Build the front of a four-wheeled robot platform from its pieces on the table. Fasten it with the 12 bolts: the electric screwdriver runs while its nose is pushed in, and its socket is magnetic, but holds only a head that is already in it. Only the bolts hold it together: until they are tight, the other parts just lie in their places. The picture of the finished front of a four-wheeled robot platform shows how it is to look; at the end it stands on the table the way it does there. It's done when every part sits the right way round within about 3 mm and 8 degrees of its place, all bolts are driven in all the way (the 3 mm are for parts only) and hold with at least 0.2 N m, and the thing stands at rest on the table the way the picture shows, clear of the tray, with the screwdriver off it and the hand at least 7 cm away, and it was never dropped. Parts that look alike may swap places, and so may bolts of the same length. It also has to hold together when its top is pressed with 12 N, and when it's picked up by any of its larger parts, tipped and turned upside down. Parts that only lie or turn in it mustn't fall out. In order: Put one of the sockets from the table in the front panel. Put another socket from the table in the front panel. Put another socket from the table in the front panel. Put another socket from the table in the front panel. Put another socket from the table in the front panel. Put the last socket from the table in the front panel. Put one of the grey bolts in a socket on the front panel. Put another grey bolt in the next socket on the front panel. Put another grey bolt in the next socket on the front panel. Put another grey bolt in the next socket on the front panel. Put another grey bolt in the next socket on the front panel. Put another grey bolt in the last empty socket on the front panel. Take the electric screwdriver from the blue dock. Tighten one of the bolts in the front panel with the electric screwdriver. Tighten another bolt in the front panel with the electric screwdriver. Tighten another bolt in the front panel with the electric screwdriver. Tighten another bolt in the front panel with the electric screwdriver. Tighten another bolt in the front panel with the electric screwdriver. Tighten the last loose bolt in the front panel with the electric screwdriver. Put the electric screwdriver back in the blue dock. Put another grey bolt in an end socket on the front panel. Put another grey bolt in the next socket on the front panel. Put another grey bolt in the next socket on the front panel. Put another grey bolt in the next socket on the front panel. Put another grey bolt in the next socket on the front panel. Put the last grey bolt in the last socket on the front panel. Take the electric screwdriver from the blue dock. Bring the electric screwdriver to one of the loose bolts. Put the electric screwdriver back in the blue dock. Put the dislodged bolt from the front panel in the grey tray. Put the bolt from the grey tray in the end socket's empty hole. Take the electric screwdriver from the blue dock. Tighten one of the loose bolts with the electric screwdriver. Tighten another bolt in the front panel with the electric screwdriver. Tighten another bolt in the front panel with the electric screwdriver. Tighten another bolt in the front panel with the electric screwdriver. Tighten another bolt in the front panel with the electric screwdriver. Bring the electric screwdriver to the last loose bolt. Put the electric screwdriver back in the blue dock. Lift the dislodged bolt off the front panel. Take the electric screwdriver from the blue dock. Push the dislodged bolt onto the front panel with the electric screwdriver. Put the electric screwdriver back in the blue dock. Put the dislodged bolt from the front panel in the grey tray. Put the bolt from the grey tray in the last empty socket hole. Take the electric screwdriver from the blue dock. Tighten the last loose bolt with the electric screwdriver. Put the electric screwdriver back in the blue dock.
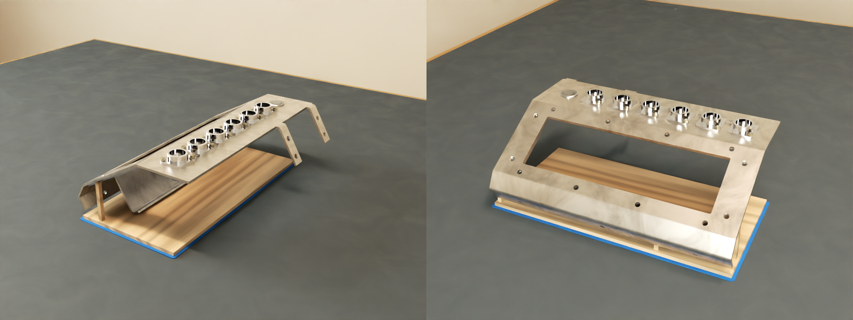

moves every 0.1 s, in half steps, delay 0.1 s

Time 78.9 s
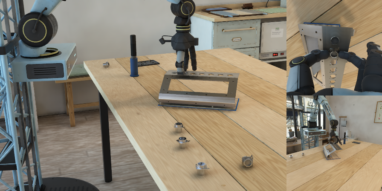C517 R540614693500600500531500595025t500474658i530605671m500522660r470602674e469456672

Ri500512492m500510500r500512492
Ri500513491m500510500r500518488
Ri500511491r500515489
Ri500507494r500511491
Rt500498501i500505496m500503501r500505495
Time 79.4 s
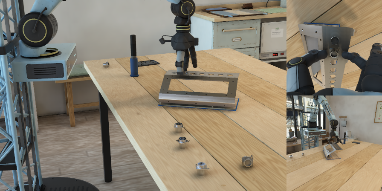C517 R540614693500600500531500595041t500468657i530618663m500533660r470619662e469456672

R500494500i500506494r500505496
R500484500t500499500i500505496m500501501
R500480500i500503497m500498500
R501480498i500502498m500497500r500504496
R501482498m500497500
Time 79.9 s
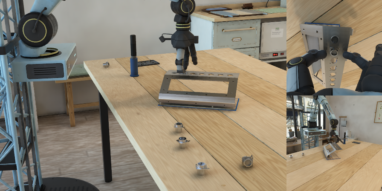C517 R540611693500600500531500595045t500466658i530624658m500535660r470622660e467455671

R500482500r500503497
R500488500r500503497
R500496500
hold
Rr500503497
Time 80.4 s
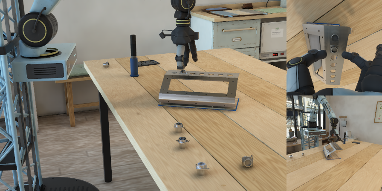C517 R540608693500600500531500595042t500466658i530624657m500532660r470620661e465453671

hold
hold
Rr500503497
hold
Rr500503497
Rr500506495
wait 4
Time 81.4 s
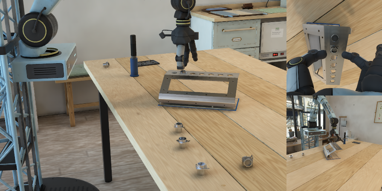C517 R540608693500600499531500595042t500466658i530624657m500532660r470623658e465453671

hold
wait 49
R497488487
R495474472
R491468443500506500500
R488474414500518500500
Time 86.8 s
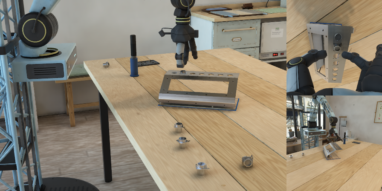C517 R539604689500600499531500595042t500466658i530624657m500532660r470624657e463452670

R487484398500530500500
R483490392500538500500
R485494391500546500500
R486496392500552500500
R483498392499556502500
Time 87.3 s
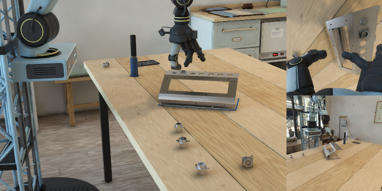C517 R536601661501600500561500579042t500466658i530624657m500532660r470624657e456448661

R482498394499558502500
R480502392500560500500
R483506392500560500500
R482512394499560502500
R482520397499556502500
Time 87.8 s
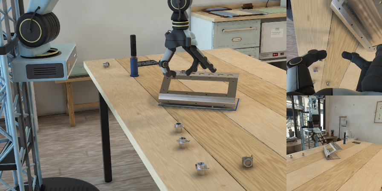C517 R531601632500600500594500535042t500466658i530624657m500532660r470624657e454448654

R481530401500552500500
R486540405498548499500
R486550410497538500500
R487556413497530500500
R485558415500518500500
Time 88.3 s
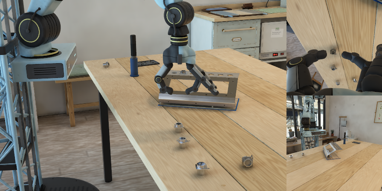C517 R527612606499600500600501491042t500466658i530624657m500532660r470624657e461453645

R486558418
R490550437498500499500
R494536461
R498518483
R499506494
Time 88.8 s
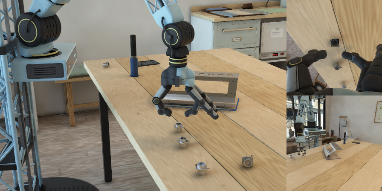C517 R525625590499600500599501486042t500466658i530624657m500532660r470624657e469463632

hold
hold
hold
hold
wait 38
R500500500500496500500
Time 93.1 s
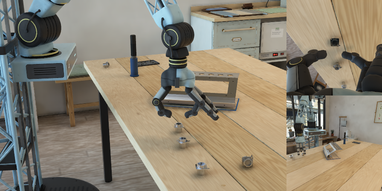C517 R525625590499600500599501486042t500466658i530624657m500532660r470624657e469463632

R500502503500480500500
R501506506500462500500
R501508508500440500500
R502510507500426500500
R502510507500420500500
